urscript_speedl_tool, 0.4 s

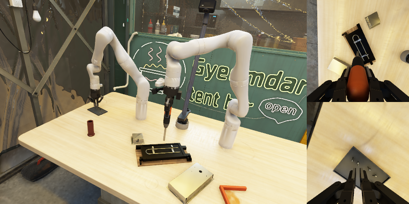R -427 672 1337, 0 100 0, 100 0 8, 9. L 110 416 804, 0 100 0, 27 0 96, 35. Camera 1484, 3 42 91, 100 -8 0

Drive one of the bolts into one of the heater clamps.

speedl(in_tool([0.000, 0.000, 0.008, 0.00, 0.00, 0.00]), a=5) # right
rq_move(227) # right
speedl(in_tool([0.000, 0.000, 0.000, 0.00, 0.00, 0.00]), a=5) # left
rq_move(179) # left
